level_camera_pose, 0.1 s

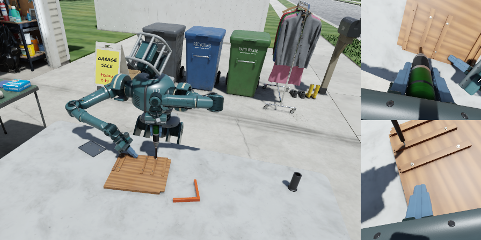R -225 900 1092, 68 70 -20, -28 -1 -96, 0. L -101 728 1075, 0 100 0, -100 0 1, 35. Base. Camera 930, 2 51 86, 100 -4 0
R444725523568570480472499404000 L475682519500600500400500501035 B500500500

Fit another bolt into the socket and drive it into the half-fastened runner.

R444726523567571480472499404000 L475682518500600500400500501000
